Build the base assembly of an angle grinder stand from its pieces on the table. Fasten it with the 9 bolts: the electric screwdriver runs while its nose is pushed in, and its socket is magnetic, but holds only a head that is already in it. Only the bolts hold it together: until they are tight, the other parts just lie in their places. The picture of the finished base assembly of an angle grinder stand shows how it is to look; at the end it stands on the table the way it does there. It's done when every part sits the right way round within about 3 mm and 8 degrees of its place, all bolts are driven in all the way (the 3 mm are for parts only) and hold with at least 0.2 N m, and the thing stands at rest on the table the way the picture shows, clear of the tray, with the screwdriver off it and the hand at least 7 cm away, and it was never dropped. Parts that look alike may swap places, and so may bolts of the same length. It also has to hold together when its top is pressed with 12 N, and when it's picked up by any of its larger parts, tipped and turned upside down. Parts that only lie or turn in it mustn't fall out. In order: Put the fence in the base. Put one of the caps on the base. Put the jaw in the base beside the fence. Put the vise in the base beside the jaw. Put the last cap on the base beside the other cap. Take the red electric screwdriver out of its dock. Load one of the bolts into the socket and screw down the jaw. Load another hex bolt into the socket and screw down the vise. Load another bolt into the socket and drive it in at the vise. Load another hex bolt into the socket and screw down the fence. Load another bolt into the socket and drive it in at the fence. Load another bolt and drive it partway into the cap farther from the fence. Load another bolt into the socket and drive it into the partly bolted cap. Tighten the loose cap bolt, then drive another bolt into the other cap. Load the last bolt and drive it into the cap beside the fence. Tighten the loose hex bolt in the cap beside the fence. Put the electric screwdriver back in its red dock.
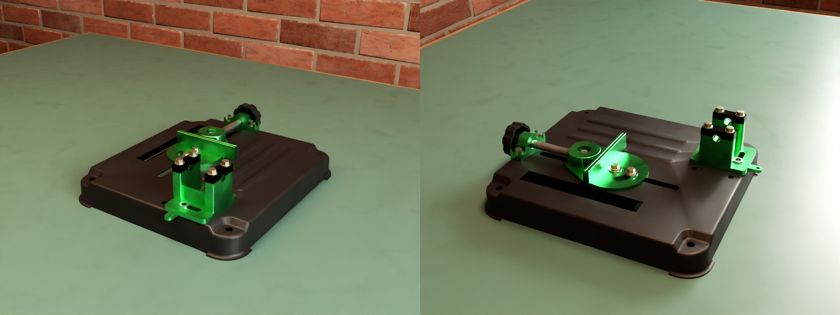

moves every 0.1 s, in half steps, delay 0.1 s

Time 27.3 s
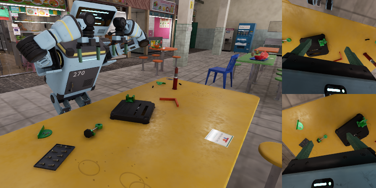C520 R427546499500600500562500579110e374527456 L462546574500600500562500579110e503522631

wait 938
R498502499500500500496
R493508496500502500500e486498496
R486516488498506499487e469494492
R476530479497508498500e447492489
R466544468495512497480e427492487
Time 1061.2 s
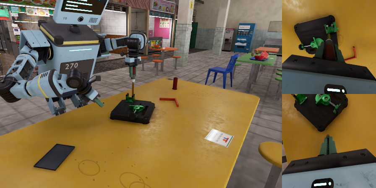C520 R448601468546579540566500425004e348572442 L487577539500600501562500578030e500518615

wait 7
L500496500
L500492500
L500484500
R500500500 L499474497
L498468496
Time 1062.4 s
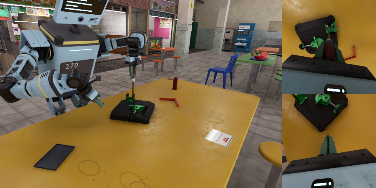C520 R448601468546579540566500425004e348572442 L487574539499600500562500578030e499517615

L494466487495506504500
L494466470489514509500
L487476451483522515500
L480490429477530521500e502516472
Re499494497 L474500416470536523500
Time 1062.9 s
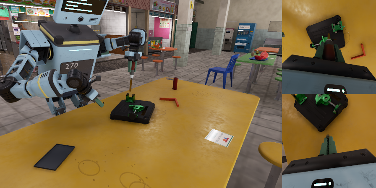C520 R448601468546579540566500425004e348572442 L484568528487599489573517566030e499518611

L471502406463540523500
L470498401457540522500
L468508404457538522500
L471502406455536518500
L471506414457532515500
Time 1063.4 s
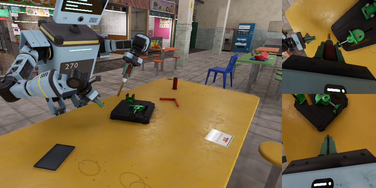C520 R448601468546579540566500425004e348571442 L476569502460584463584550523030e500531599

L473510425463526512500
L477512441473518508500
L481512461482512505500
L486510478491506503500e494512487
L491508489
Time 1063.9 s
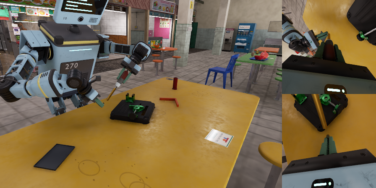C520 R448601468546579540566500425004e347571442 L470572488447571453581558497030e497541590

L495504497
L497504498
L498500499
hold
R500498500
hold
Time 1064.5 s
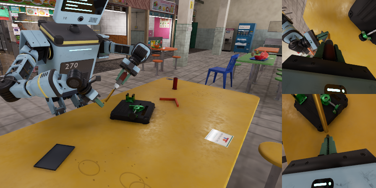C520 R448601468546579540566500425004e347571442 L470573487447571453581558497030e497541590

hold
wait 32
R501498503
R504496505
R506494506
R506494506
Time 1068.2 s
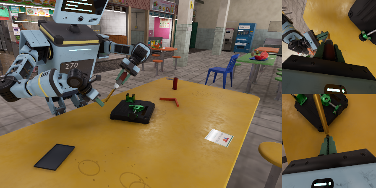C520 R449600468546579540566500425004e348571442 L470573487447571453581558497030e497541590

R505494503
R505496503 L500498500511486509500
R503498502 L498498499525466524500
L498498499533454529500
L498500499535452530500
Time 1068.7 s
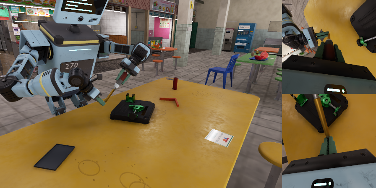C520 R450599469545580540566500425004e349571442 L470572487447571453570567524030e497540590

R501496503 L498498499534454532500e502482501
L498500499534454532500
L498498499535452530500
R503496502 L498498499535452530500
L498498499534454532500
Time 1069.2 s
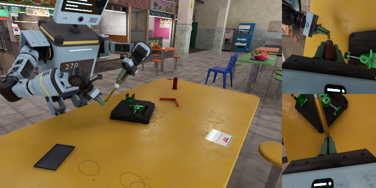C520 R450599469545580540566500425004e350571442 L470572487447571453532568566030e497536590

L501502498534454532500
L500502500535452530500e500480500
R501496503 L498500499535452530500
L498500499524468521500
L498500499509486508500
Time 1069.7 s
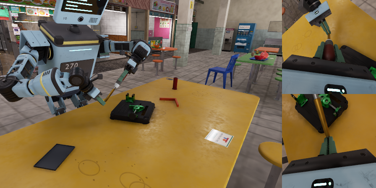C520 R450599469545580540566500425004e350571442 L470572487446570453479543588030e497532590

hold
hold
hold
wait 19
R500500500 L498502499493510493500
L498502499479528481500
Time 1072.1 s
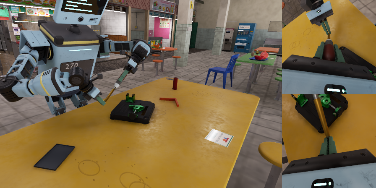C520 R450599469545580540566500425004e350571442 L470572487447570453480544588030e497532590

R498500499 L498502499468544472500
L500502500463548468500e499512497
R500500500 L500502500463548468500
L500500500464546467500
R501500503 L500502500464546467500
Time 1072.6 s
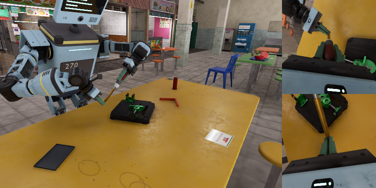C520 R450599469546580540566500425004e349570442 L469572487447571453531568567030e497536590

L500500500465548470500
R502498501 L500500500465546470500
L500500500463546468500e500510500
L500500500463548468500
R500498500 L500500500465548470500
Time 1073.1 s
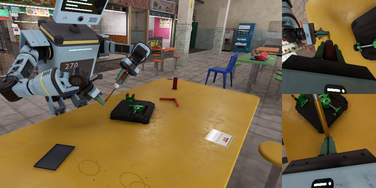C520 R450599469546579540566500425003e350570442 L470572487447571453570568524030e497539590

L500500500473538475500
R500498500 L500498500486518488500
hold
hold
L500498500500500500500
L500500500
